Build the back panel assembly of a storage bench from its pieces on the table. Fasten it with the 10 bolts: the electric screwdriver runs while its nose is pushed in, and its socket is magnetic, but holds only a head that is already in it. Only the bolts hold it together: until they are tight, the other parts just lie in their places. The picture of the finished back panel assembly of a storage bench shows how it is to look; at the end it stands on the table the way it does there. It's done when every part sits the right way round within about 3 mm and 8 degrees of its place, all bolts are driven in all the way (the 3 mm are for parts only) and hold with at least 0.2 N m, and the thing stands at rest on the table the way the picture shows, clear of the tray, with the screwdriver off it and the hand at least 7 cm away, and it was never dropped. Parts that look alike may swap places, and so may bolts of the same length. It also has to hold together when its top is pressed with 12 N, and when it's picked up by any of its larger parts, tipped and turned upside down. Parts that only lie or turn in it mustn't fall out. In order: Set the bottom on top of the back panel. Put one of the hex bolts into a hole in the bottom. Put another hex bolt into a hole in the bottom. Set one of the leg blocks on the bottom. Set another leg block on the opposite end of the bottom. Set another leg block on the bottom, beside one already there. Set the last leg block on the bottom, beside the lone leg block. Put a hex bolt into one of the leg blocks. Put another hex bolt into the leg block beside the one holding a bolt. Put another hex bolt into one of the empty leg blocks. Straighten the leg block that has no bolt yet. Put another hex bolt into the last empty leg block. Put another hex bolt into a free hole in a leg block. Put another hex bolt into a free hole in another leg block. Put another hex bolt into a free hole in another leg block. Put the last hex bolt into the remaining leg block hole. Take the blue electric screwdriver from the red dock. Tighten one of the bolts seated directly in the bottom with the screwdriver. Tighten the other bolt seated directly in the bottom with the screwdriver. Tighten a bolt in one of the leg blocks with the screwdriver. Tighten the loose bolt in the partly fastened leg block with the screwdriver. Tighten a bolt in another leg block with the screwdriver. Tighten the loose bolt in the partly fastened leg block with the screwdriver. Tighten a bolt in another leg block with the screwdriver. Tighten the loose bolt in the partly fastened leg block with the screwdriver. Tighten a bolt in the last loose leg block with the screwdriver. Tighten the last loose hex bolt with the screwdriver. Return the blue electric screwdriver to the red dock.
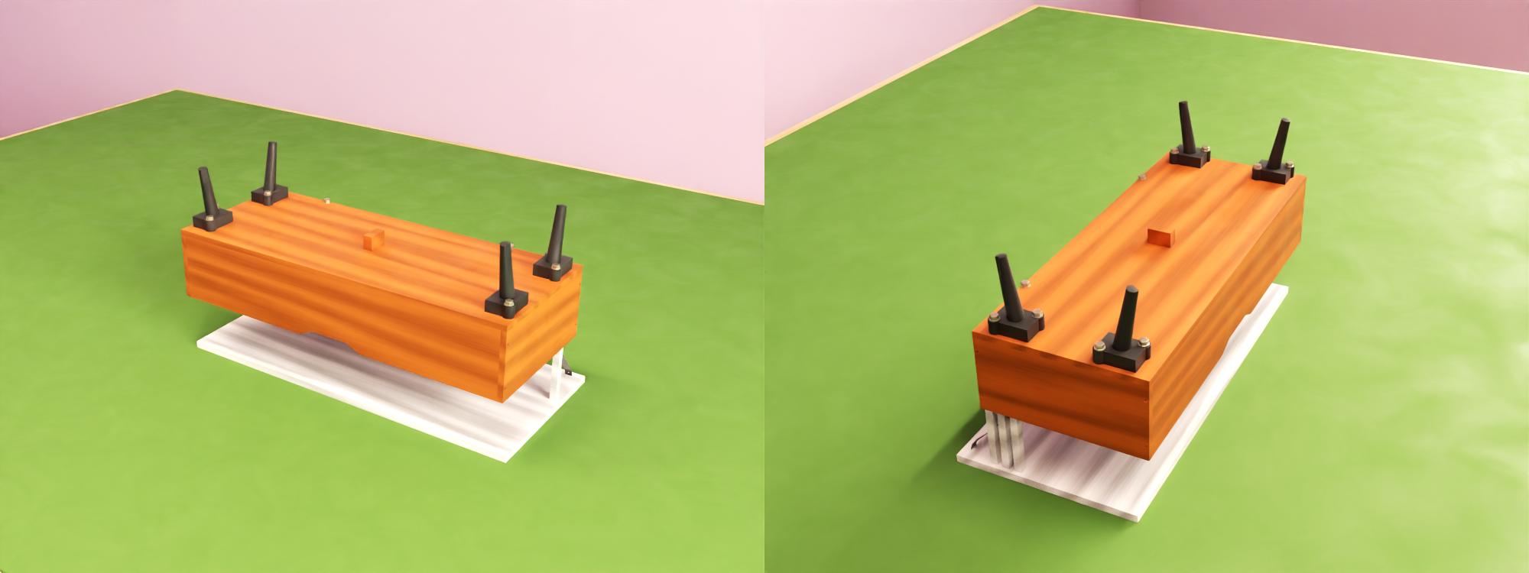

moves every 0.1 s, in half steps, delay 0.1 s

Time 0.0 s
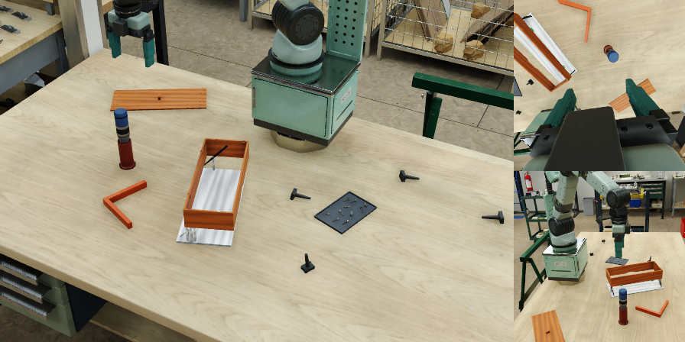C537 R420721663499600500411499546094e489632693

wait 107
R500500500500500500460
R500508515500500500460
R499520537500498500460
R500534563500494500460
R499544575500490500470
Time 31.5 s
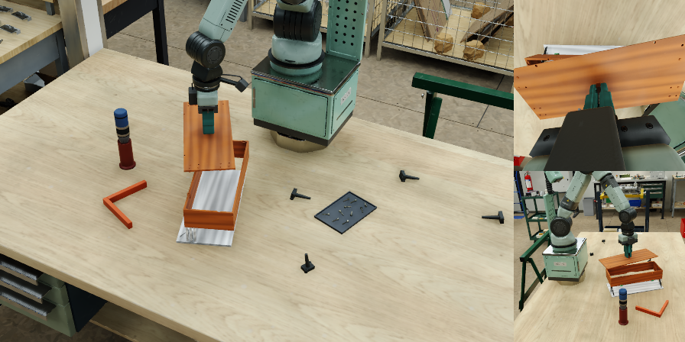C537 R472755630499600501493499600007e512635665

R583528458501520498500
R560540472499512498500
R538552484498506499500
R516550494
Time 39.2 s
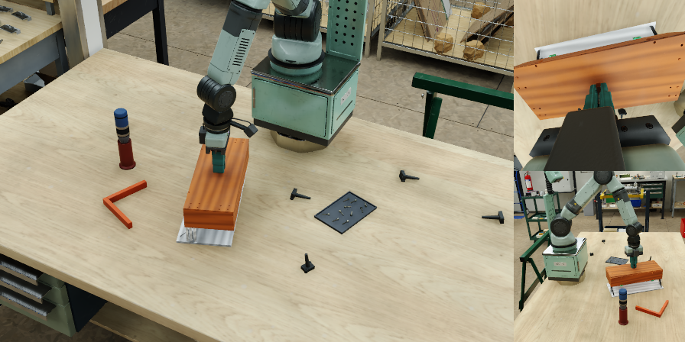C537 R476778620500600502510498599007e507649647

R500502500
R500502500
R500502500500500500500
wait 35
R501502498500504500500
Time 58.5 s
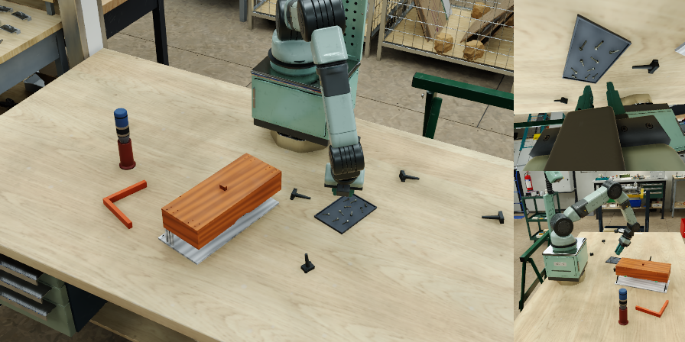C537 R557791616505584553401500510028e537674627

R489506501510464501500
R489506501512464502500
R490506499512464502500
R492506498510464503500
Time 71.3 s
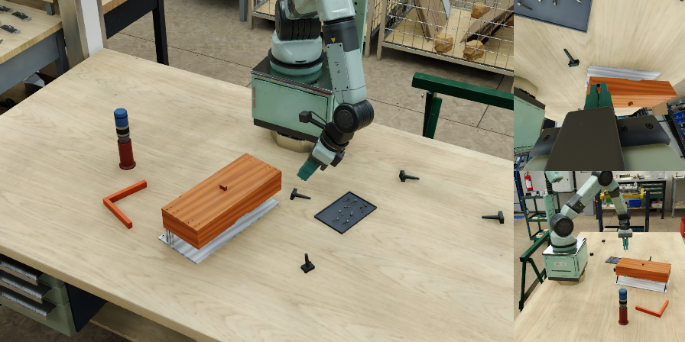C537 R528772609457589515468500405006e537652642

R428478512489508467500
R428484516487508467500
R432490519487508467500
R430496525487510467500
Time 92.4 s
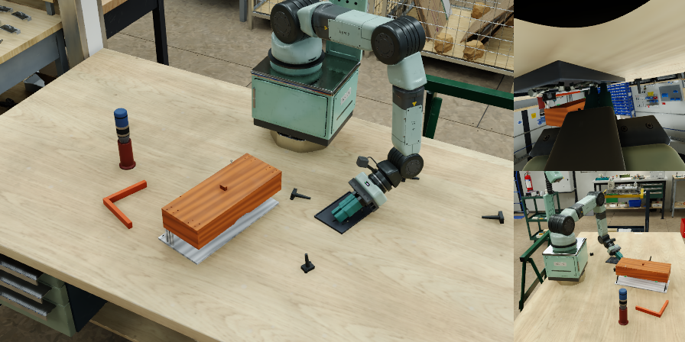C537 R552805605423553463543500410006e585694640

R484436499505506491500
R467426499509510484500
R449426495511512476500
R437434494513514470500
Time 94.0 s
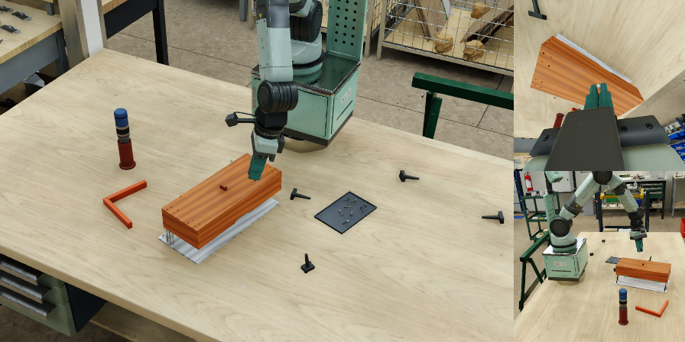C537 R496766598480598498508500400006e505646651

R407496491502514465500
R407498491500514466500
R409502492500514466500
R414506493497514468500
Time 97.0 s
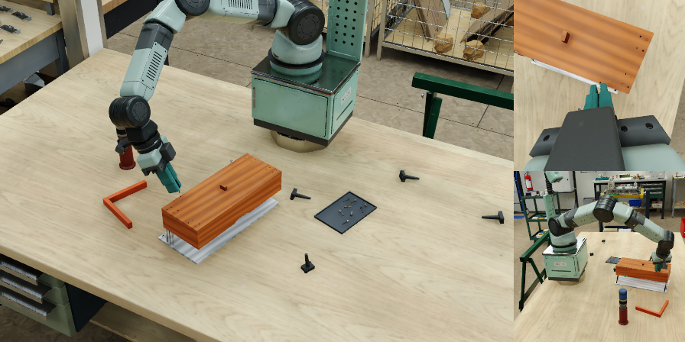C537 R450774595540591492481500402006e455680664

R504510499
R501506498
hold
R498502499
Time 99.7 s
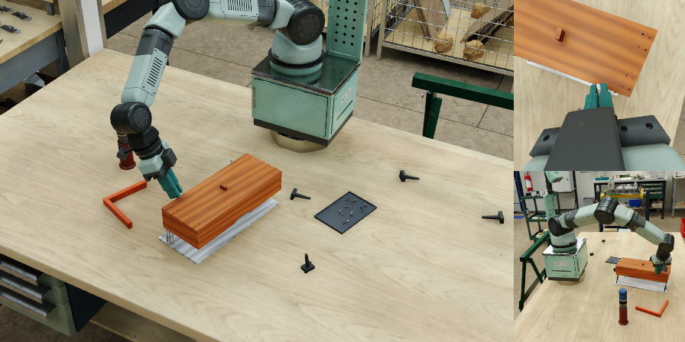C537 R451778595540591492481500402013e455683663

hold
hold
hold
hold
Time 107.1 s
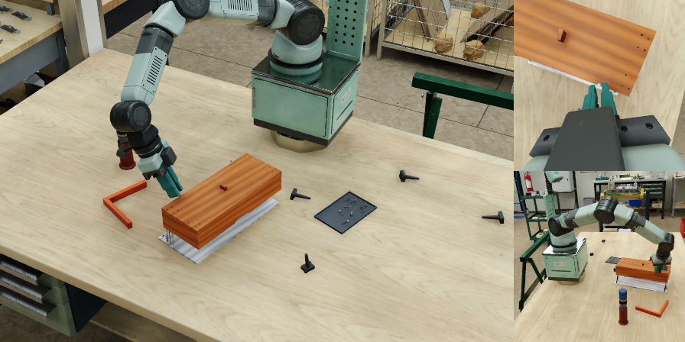C537 R451776595540591492481500402011e455682664

R522436488503496505500
R554454481503494509500
R578484471504490516500
R592510465504488520500
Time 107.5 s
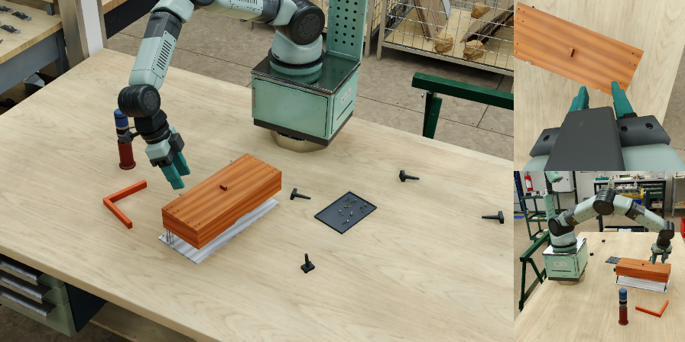C537 R458765592535593495484501401044e460673663

R592520463506488523500
R593524461504486522500
R589526462504486522500
R589528462504488522500
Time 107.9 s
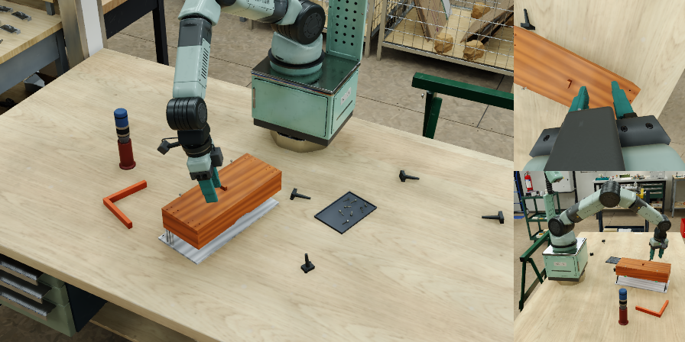C537 R477770583520598501494502400044e473668652

R587530466502488521500
R589532466502488521500
R594534465501486523500
R590534464501488523500
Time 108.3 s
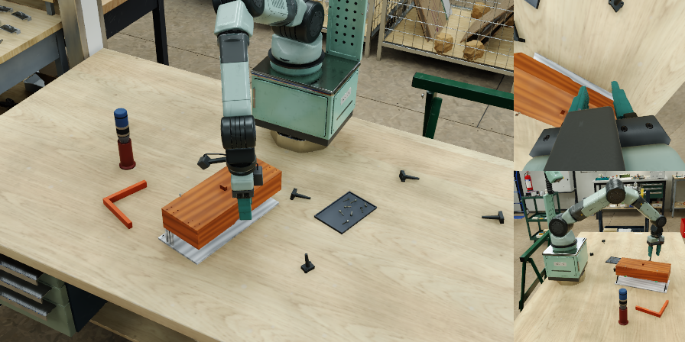C537 R497776575504600504502504400044e489668639

R584532463499488523500
R589534462499488523500
R584534463499488523500
R577532467498488520500
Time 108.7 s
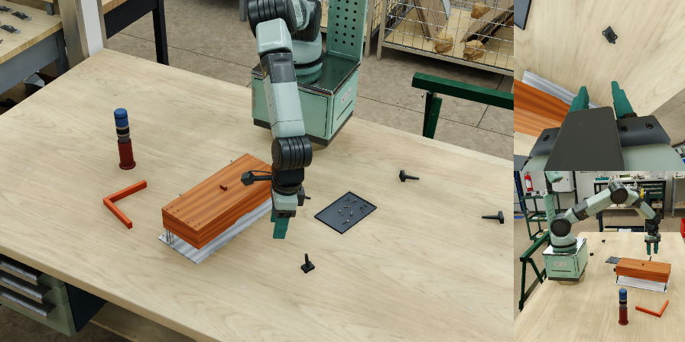C537 R516784567487599504510506401044e509674629

R562526473499490516500
R552522480498494512500
R538518486499496510500
R521512492498496506500
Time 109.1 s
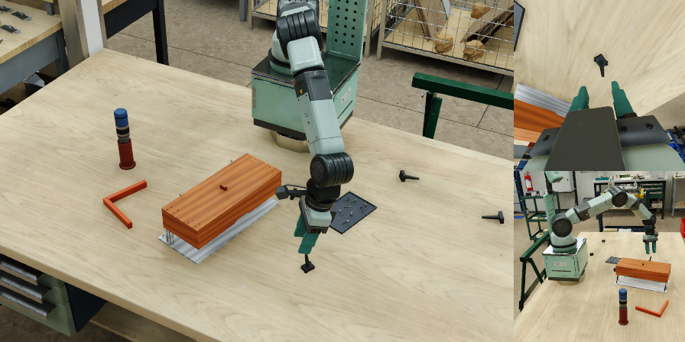C537 R529789562475597503516507401044e525683623

R509506497499498502500
R500500500
hold
hold
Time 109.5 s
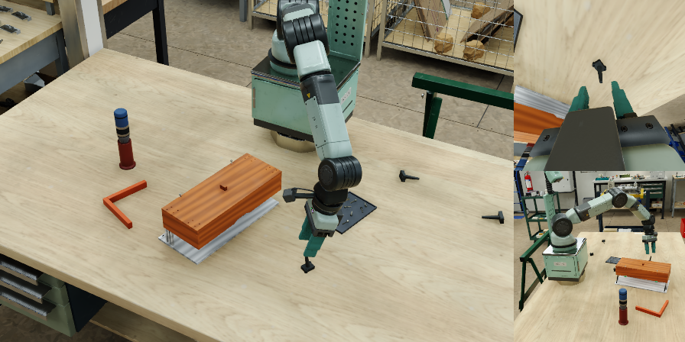C537 R530790561473596502517507402044e528685622

R500500500
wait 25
R500500500500500500476
R499512498500498500500
R497532495500494500500
R499542496500492500500
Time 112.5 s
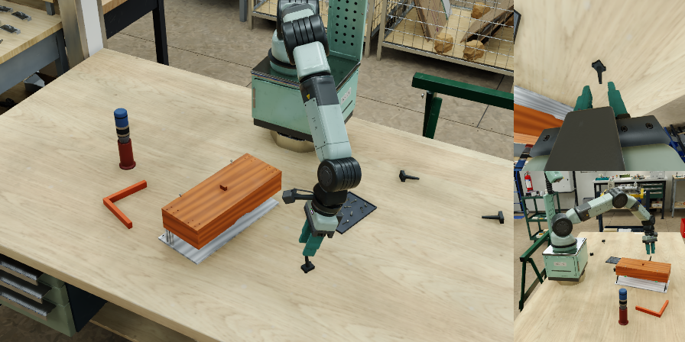C537 R530792561474596502518507402024e528685622

R504538501
R506526502
R506516502
R504508501
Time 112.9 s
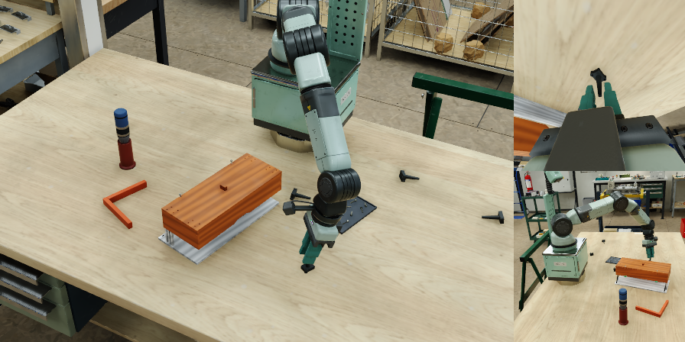C537 R531799561474596501521507402020e529691621

R502506501
hold
hold
R500500500500500500480
hold
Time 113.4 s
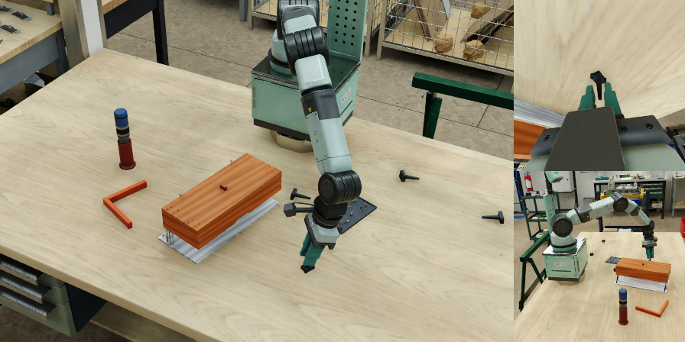C537 R531800561474596501521507402020e529692620

hold
hold
hold
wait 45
R500492500
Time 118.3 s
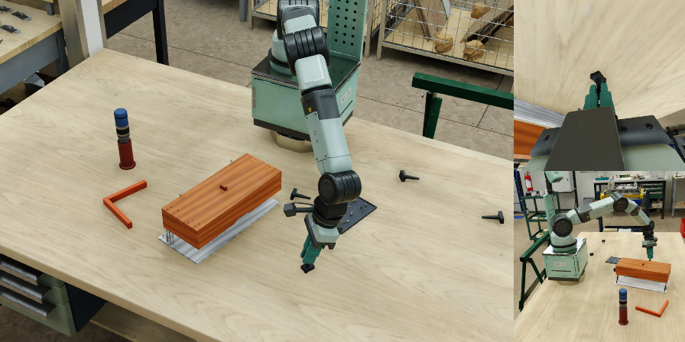C537 R531800561474596501521507402007e529692620

R499470502500502500500
R498444506500508500500
R493426510500518500500
R486416519500526500500
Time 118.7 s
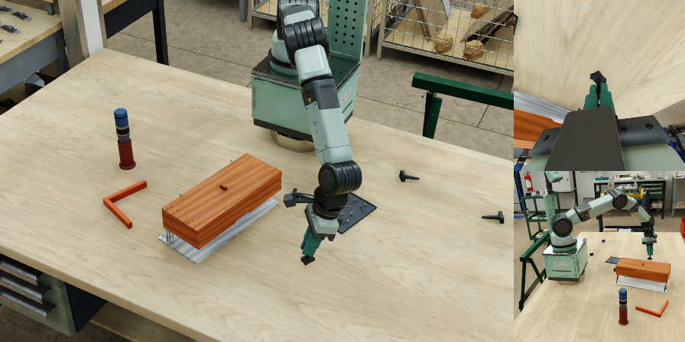C537 R531792562474596502517506402007e529687622

R474414532500532500500
R465422542502534501500
R458430550502536501500
R454438557502536501500
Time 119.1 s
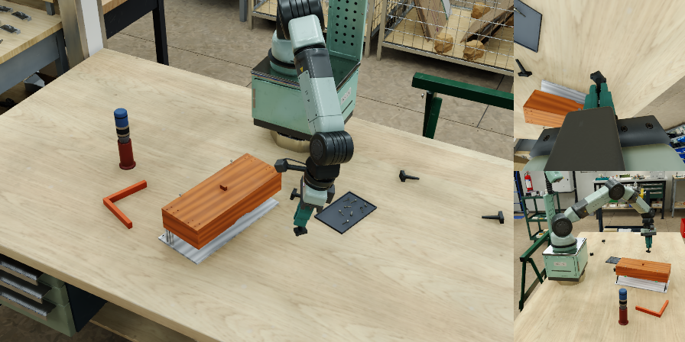C537 R525774569475596508494506400007e525672628

R451448565500536500500
R454458570500536500500
R453466574502538501500
R454472578502538501500
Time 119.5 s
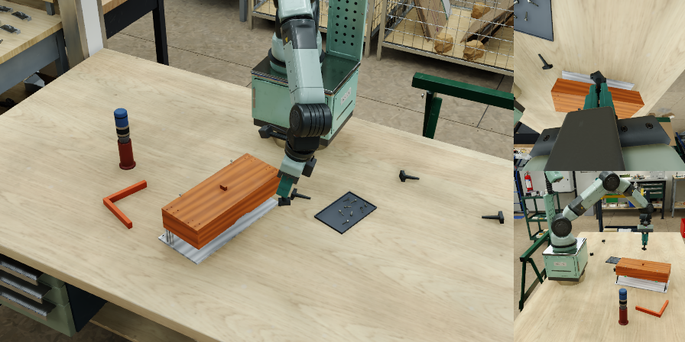C537 R515764583478596514467506406007e520658637

R455478582502536501500
R455480587500536500500
R460486586501536498500
R464492587502536499500
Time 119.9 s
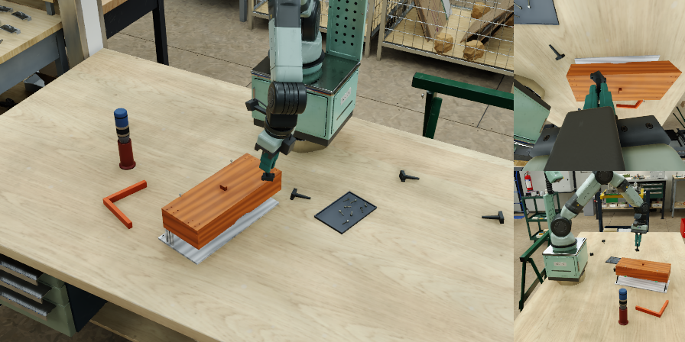C537 R505759601482596520443506418007e515647647

R466496586502534501500
R468502586500534500500
R470512587500534500500
R476520580502532501500
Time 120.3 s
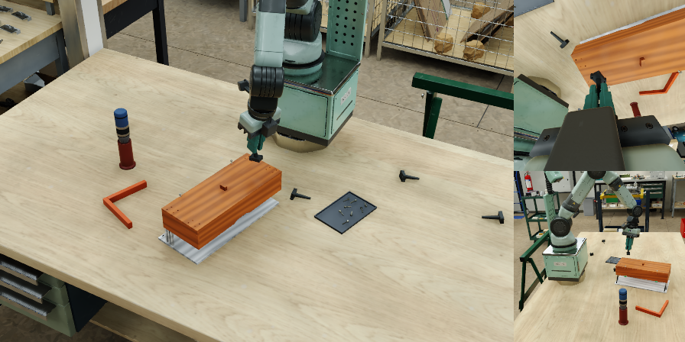C537 R498759620489597523423507436007e512640657

R481522570502530501500
R488524553500524500500
R494526536500518500500
R497522518500510500500
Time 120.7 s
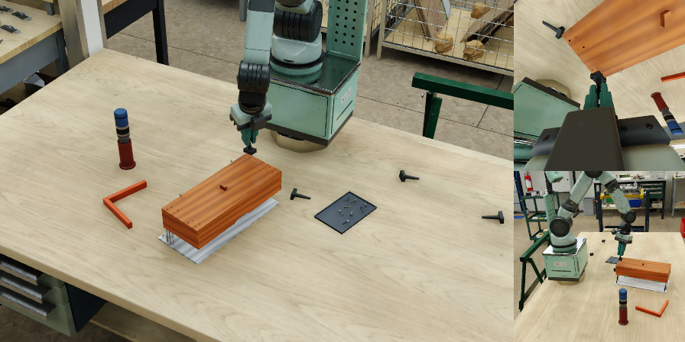C537 R495764634494596526412507453007e510638660

hold
R499502502
hold
R500500500
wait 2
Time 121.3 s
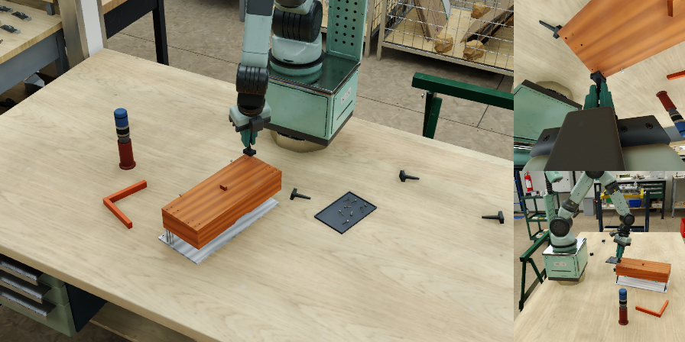C537 R494766635494596526411507455007e509639659

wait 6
R500502500
R502508501
R502512501
R502514501
R500512500
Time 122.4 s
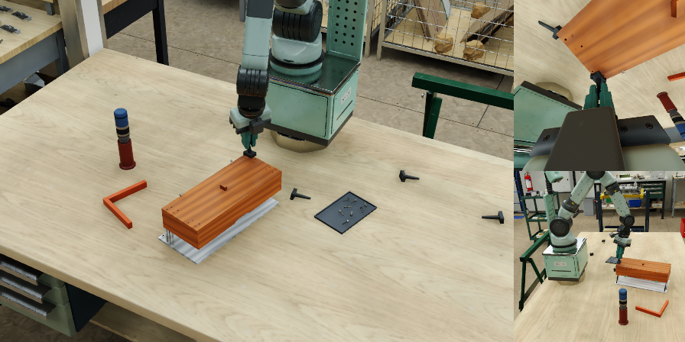C537 R495768635494596526411507455007e508640658

R500508500
R500506500
R500504500
R500504500
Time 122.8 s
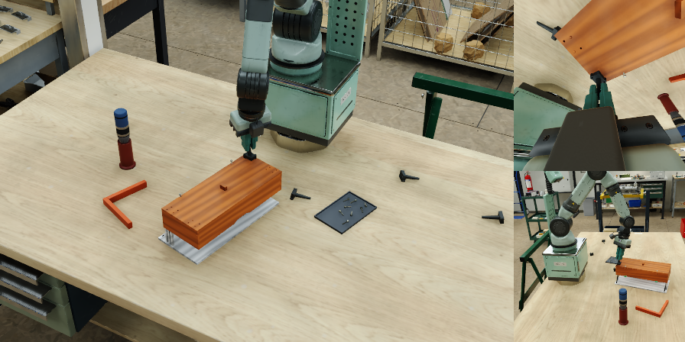C537 R495770636494596526411507455007e508641657

R500504500
R500504500
R502504501
hold
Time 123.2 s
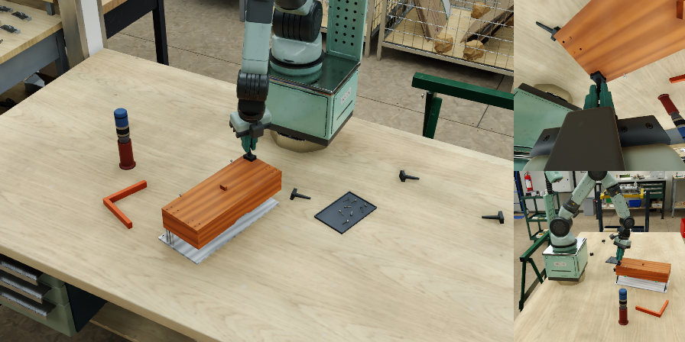C537 R495771635494596526411507455007e508642656

hold
R500502500
hold
hold
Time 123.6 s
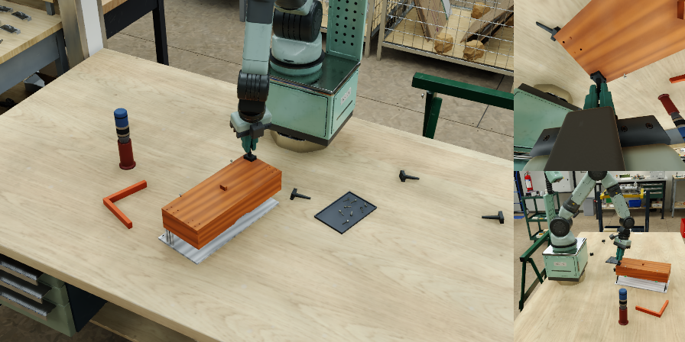C537 R495771636494596526411506455007e508642656

hold
hold
R500502500500500500515
R500502500500500500513
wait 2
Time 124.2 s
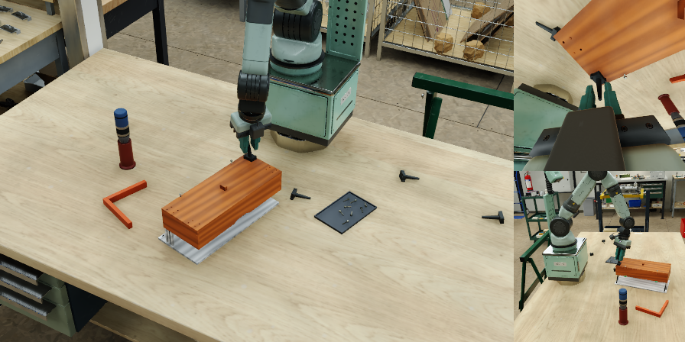C537 R495771636494596526411506455022e508642656

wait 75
R500498500
R501478498
R502458492500500500524
R514452475503492503500
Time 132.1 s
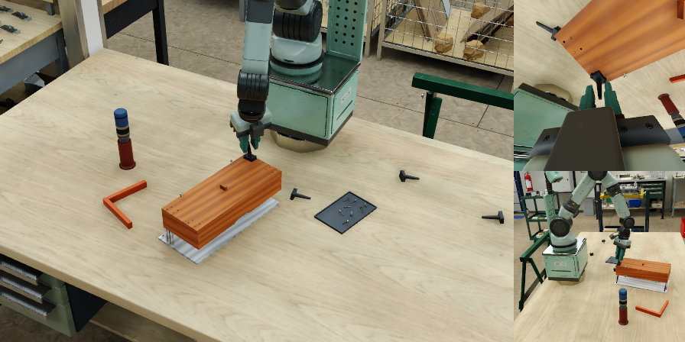C537 R495770635494596526411507455020e508641657

R527458458508482507500
R540480449512474510500
R550502452514470510500
R558518461513468512500
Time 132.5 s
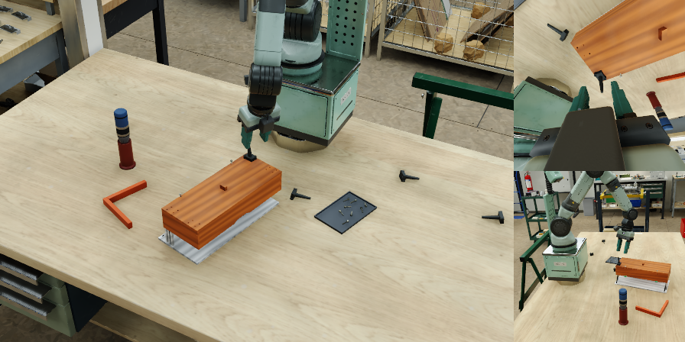C537 R500761628487595529416505446044e514639657

R560524472511470514500
R563530485511468514500
R562534494510468516500
R560540503510468516500
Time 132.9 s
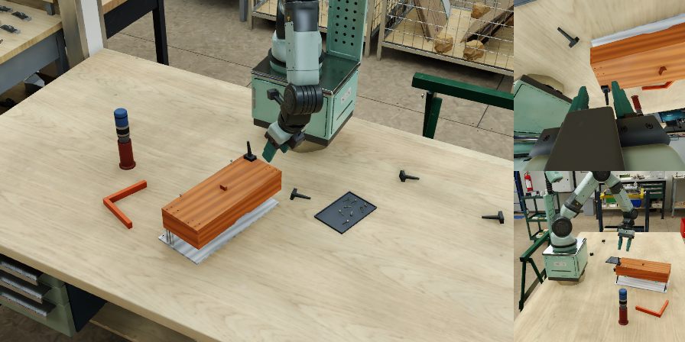C537 R513766621471590533431504428044e525646647

R555544510508468515500
R551548517506468514500
R544550521506470516500
R537554524506470516500
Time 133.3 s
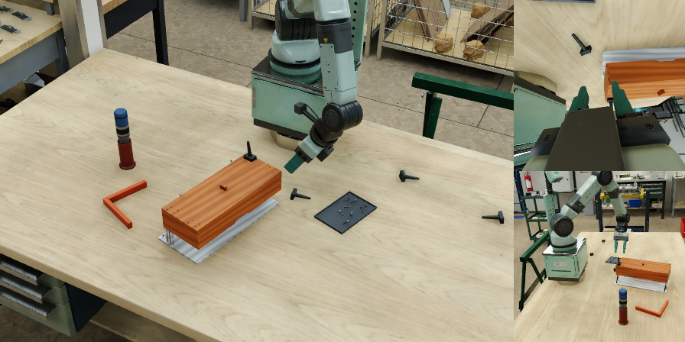C537 R525776623453583529450502414044e540654641

R531558522504468516500
R522556517502472513500
R515554513502476513500
R506542508501480511500
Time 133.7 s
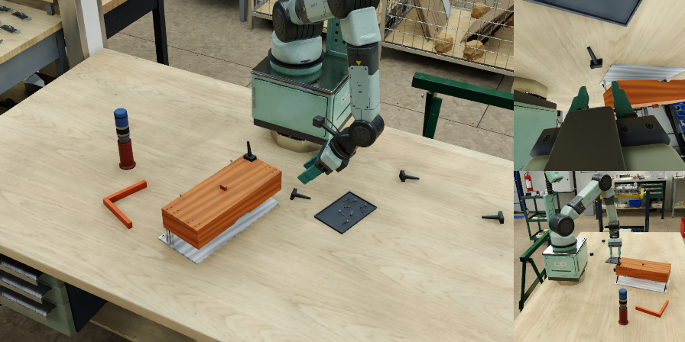C537 R532788628438576520470500405044e556665637

R503530503500486506500
R502516501501492502500
hold
hold
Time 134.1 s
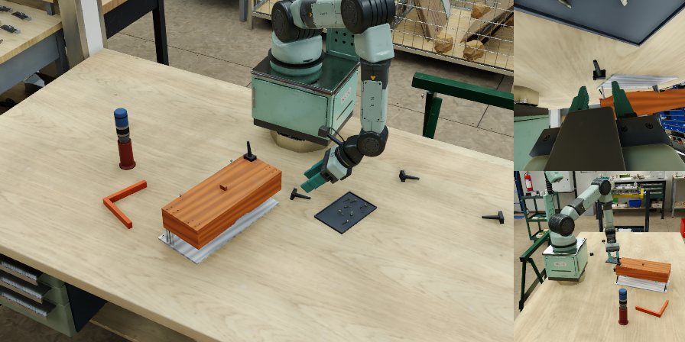C537 R533795629432572514480500402044e564673636

hold
R500500500
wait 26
R500504500500500500476
R500516500500498500500
R501528498500496500500
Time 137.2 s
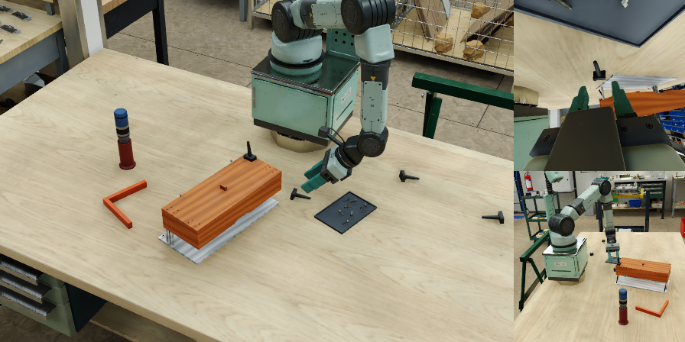C537 R533795629432572514480500402037e564673636

R501536498500496500500
R500536500500496500500
R500530500
R500522500
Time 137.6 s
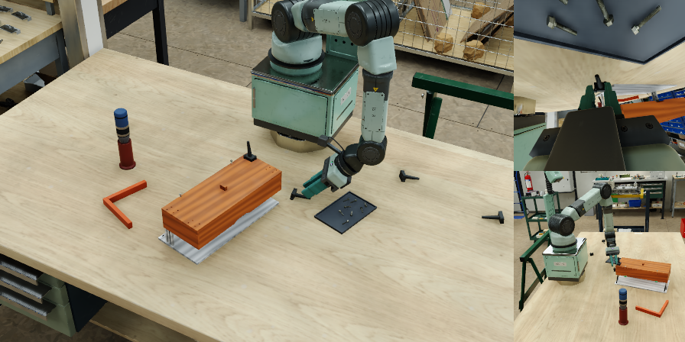C537 R533803629432572512483500401020e567679634

R500516500
R500512500
R500506500
R500504500
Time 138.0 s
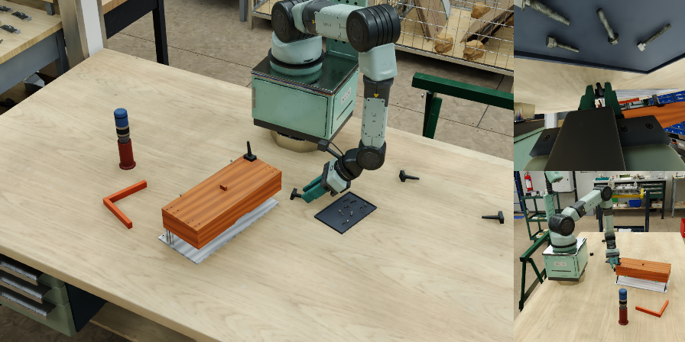C537 R533806628432572512483500401020e568683633

R500502500500500500479
hold
hold
hold
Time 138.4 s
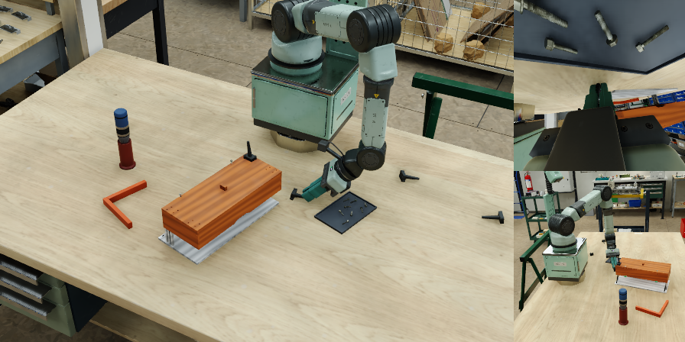C537 R533806628432572511483500401007e568683633

hold
hold
hold
R499502502500500500500
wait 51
R499500502
R499480502
R500454500
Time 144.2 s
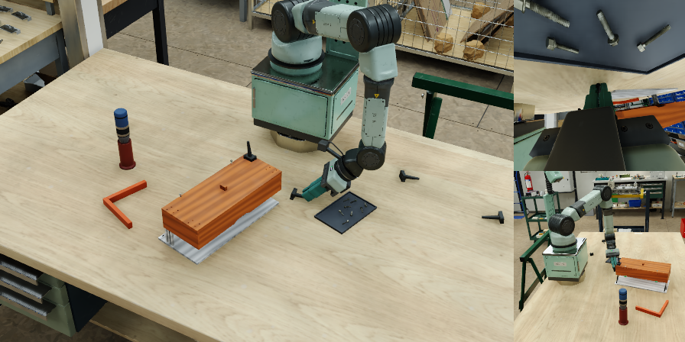C537 R533806629431572511483500401007e568683633

R501428498497506495500
R499412498495512488500
R497418495495520482500
R497434491492524477500
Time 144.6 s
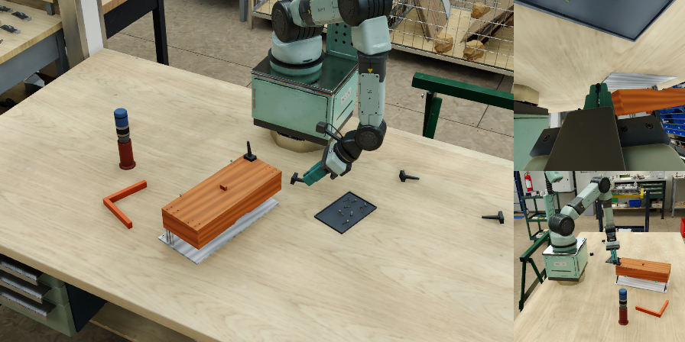C537 R533790628437576513478498402007e562669637

R496446486490526476500
R496450480488526478500
R490454476485526479500
R485458473483526478500
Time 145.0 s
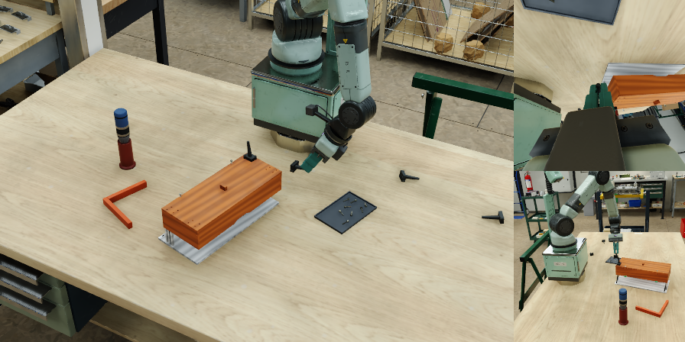C537 R532778624454587517459496409007e547653643

R483460468483526478500
R479462465483528480500
R477468464482526482500
R474472461480526482500
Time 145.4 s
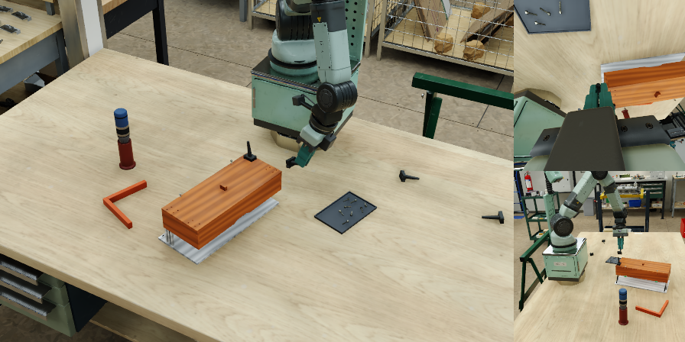C537 R528769618471595513441492420007e535645649

R470476460480526484500
R468478459479526485500
R467482457477526487500
R465486456477526487500
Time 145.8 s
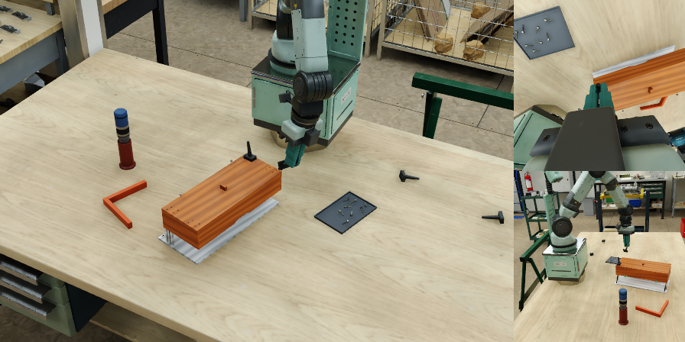C537 R522764609484599502425489434007e525640654

R463488458476528489500
R462488459476528491500
R460490459476528491500
R458492458475526493500
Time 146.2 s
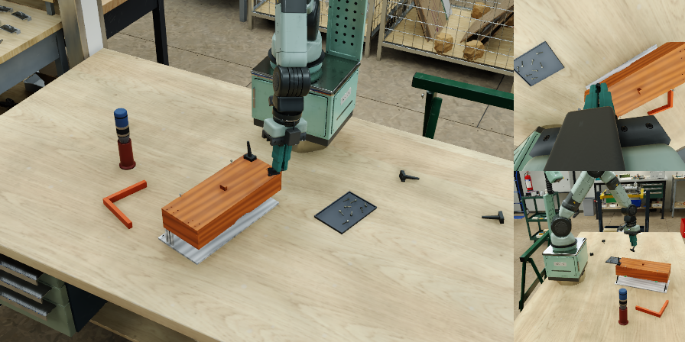C537 R513761600491599487413485453007e519639657

R456492460475526494500
R455494462475528494500
R455496462476528497500
R455498462476528497500
